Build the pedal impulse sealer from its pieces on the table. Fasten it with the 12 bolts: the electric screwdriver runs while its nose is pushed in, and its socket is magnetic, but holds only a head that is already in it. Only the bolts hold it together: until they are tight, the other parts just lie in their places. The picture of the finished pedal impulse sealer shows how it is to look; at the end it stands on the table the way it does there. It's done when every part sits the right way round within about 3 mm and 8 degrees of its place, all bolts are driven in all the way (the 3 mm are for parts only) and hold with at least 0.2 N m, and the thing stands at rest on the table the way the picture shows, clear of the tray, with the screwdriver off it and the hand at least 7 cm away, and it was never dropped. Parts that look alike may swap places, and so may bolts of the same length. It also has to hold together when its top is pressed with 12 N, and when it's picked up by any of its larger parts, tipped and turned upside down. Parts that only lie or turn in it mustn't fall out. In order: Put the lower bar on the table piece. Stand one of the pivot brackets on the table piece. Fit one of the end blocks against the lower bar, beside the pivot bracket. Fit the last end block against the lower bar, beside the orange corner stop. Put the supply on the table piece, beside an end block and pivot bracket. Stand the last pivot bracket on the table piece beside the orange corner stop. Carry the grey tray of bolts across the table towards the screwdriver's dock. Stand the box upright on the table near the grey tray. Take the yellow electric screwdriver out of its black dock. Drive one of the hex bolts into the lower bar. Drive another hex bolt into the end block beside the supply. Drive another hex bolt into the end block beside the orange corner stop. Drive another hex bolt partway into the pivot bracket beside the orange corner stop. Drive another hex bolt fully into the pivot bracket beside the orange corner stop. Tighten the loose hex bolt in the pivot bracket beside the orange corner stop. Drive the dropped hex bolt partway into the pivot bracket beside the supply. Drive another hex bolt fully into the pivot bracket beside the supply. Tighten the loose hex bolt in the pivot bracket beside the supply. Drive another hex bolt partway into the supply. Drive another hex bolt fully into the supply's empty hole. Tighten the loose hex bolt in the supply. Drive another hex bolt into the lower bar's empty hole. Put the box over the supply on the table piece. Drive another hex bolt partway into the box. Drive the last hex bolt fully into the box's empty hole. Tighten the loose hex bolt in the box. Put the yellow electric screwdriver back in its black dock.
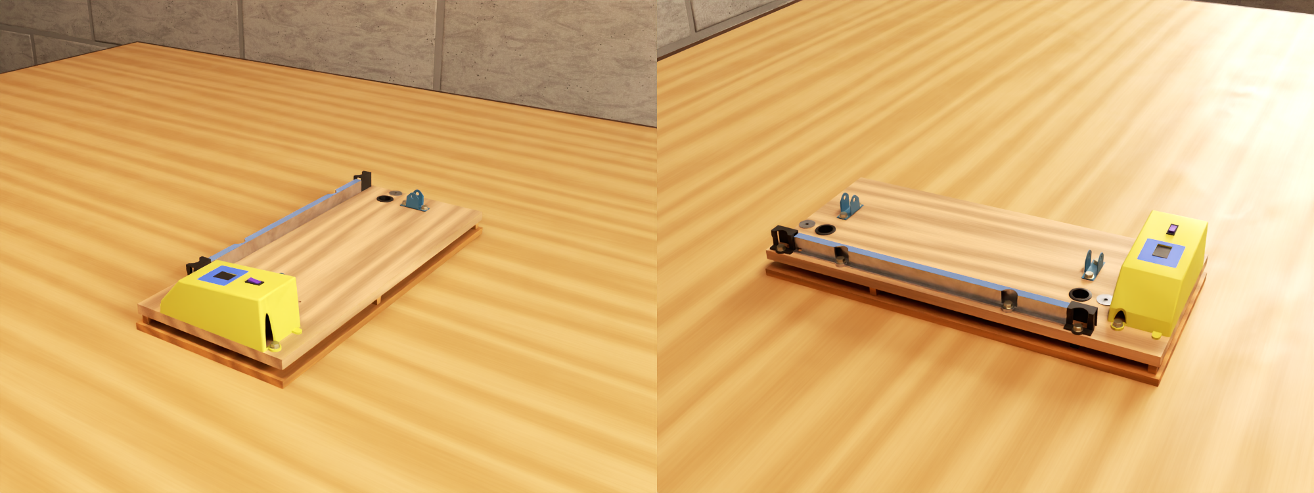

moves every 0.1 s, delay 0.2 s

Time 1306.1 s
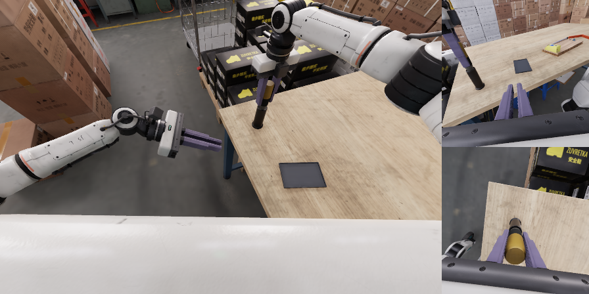C559 R541612367500600499593500536034e578541301 L500617321590543496496499400010e389575268

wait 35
R500500500500500500536 L500500500500500500540
L500500500500500500540
L500500500500500500540
L500500500500500500540
L500500500500500500531
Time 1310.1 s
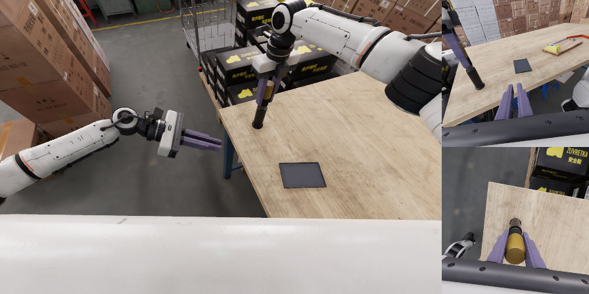C559 R541612367500600499593500536034e578541302 L500617321590543496496500400010e389575268

hold
hold
hold
hold
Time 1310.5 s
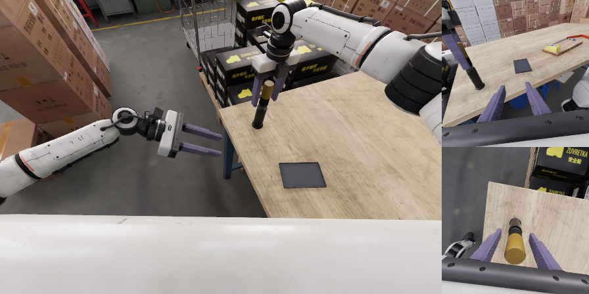C559 R541612367500600499593500536070e578541302 L500617321590543496496500400050e389575268

hold
R500499500
R500493500
R500485500
R500475500
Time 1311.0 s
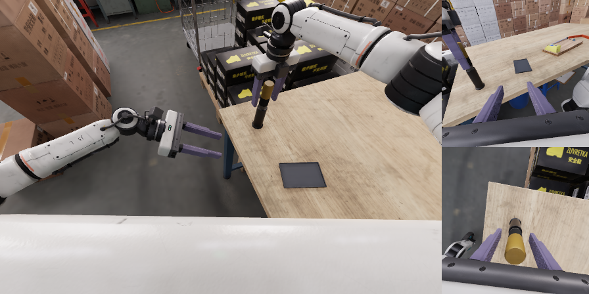C559 R541612367500600499593500536070e578541302 L500617321590543496496500400060e389575268

R500466499
R500461499
R501460500
R500461500
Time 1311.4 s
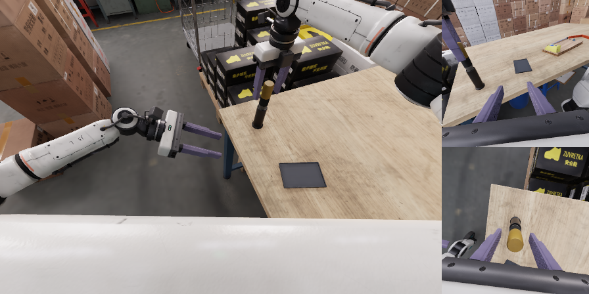C559 R541602366500600500593500536070e580536302 L500617321590543496496499400060e389575268

R499462500e496478500
R500470500
R500480500
R500491500
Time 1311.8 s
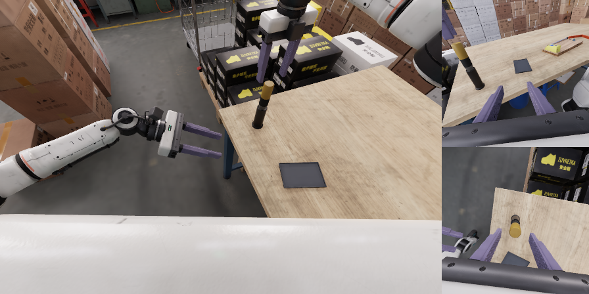C559 R541585366500600500593500536070e579528302 L500617321590543496496499400060e390575268

hold
hold
hold
hold
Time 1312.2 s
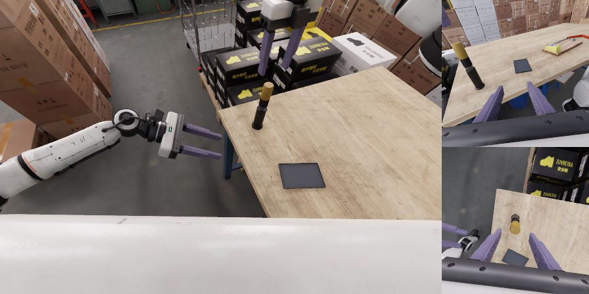C559 R541580367500600499593500536070e578526302 L500618321590543496496499400060e390576268

hold
hold
hold
hold
